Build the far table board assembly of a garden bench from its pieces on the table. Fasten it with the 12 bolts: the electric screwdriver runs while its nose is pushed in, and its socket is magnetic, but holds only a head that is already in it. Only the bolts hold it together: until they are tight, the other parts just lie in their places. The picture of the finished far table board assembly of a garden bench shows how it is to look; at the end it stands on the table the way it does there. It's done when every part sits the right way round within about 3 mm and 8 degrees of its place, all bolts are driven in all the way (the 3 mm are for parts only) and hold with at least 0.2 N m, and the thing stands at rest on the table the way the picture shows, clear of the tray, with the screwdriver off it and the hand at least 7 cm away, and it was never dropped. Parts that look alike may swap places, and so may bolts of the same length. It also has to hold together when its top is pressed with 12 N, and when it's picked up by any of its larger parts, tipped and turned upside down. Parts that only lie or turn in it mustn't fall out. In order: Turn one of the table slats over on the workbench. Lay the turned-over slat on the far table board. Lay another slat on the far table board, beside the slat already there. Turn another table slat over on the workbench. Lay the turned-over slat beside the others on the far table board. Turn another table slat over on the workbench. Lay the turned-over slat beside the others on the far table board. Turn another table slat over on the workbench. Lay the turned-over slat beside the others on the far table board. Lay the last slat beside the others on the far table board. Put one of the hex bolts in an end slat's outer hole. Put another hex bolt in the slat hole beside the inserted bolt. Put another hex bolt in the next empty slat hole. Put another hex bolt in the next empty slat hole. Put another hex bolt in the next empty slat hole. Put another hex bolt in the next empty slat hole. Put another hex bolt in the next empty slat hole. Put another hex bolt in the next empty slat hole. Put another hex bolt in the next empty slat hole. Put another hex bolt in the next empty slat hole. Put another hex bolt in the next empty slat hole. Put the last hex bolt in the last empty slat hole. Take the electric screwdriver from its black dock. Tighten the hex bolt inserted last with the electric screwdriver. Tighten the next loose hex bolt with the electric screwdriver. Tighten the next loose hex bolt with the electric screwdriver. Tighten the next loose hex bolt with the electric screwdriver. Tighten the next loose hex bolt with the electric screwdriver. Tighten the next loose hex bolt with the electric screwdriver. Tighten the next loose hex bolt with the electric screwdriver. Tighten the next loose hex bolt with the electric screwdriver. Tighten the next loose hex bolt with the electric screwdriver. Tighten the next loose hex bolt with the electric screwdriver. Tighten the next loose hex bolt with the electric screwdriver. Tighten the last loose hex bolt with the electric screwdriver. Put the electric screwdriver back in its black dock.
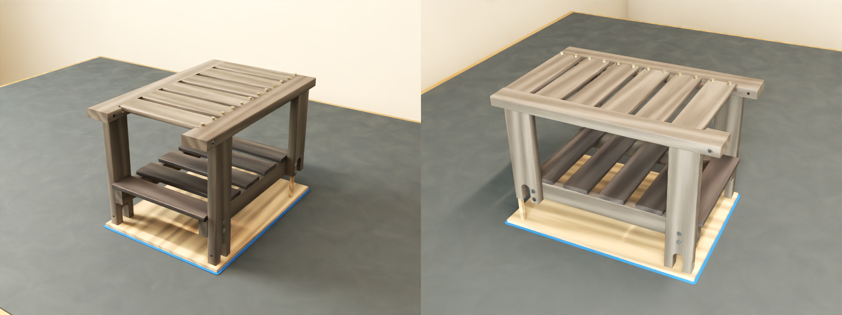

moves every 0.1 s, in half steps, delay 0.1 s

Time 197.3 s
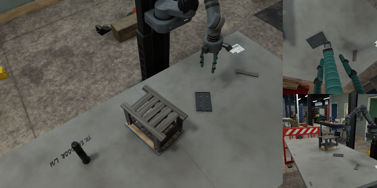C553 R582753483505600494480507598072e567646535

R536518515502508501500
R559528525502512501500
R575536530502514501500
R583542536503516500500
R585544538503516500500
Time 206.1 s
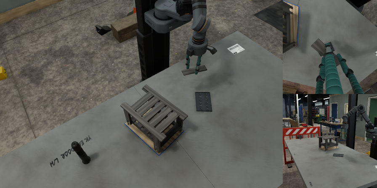C553 R553749476498600498473501596054e552645527

R403496463499484502500
R401498461499484502500
R400498463500484503500
R401498461499484502500
R401500461499484502500
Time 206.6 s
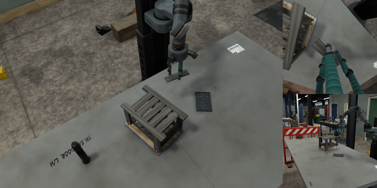C553 R526748466498600498458501591054e536648518

R401500461499484502500
R401500461499484502500
R402500460497484500500
R402500460497484500500
R401500461499484502500
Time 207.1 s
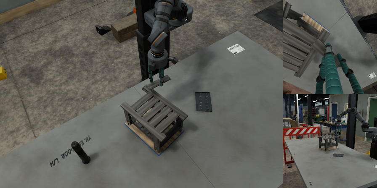C553 R499748455498600497445501583054e518654508

R401500461499484502500
R404500461499484502500
R404500464499484502500
R416504468497486500500
R449518481497492500500
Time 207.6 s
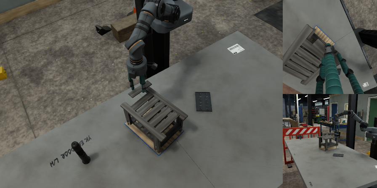C553 R473748445497600498433500574054e499665499

R482526491
R500518497
hold
hold
hold
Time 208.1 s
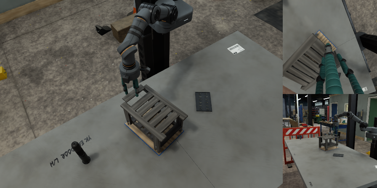C553 R469752443497600496431501572054e497667498

hold
hold
hold
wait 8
R502514501500498500500
R503528500
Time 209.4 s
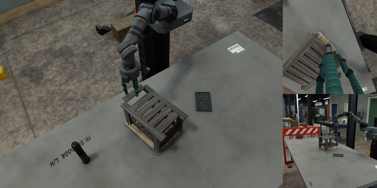C553 R469752443497600496431501572054e497667498

R503526500
R502514501
R502506504
R504502505
R503502502501500498500
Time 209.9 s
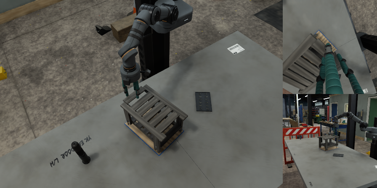C553 R469757444497600496431501572054e498668497

R503504500505500496500
R503506500506500495500
R503504500504500495500
R502504501
R501504498
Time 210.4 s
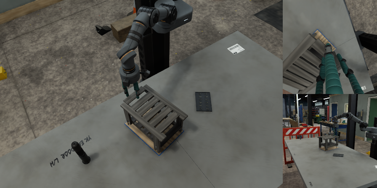C553 R469757444500600500431500572054e495671495

R500504500
R500504500
hold
R500502500
hold
hold
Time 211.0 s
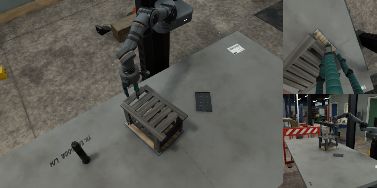C553 R470758444501600500431501572054e495671495

hold
R500502500500500500515
R500502500500500500507
hold
hold
hold
